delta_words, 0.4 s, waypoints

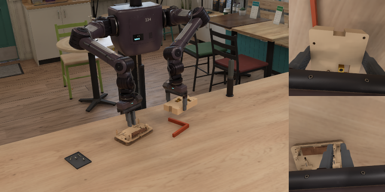R -103 777 1423, 7 99 -8, -71 -1 -71, 15. L 125 789 1615, 0 100 0, -71 0 70, 98. Base. Camera 1662, -2 41 91, 100 5 0

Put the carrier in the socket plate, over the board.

R left 1 tipaway 0 L left 1 up 1 tipaway 0 close 12 B500443500
